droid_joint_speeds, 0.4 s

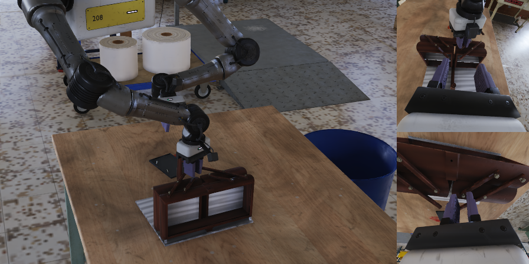R joints 64 6 -106 75 68 -67 -112, 467 39 198, 0 0 -100, 16 -99 0, 18. L joints 30 39 -103 125 -49 -80 -85, 309 84 274, 90 -26 -36, -27 -96 0, 54. Torso joints 584. Base. Camera 1778 -906 1174, -71 52 -46, 58 81 2

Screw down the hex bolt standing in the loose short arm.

[0.03, 0.00, -0.06, 0.00, 0.04, 0.05, -0.56, 0.78, 0.00, 0.00, 0.00, 0.00, 0.00, 0.00, 0.00, 0.43, 0.000, 0.000, 0.000, 0.000]
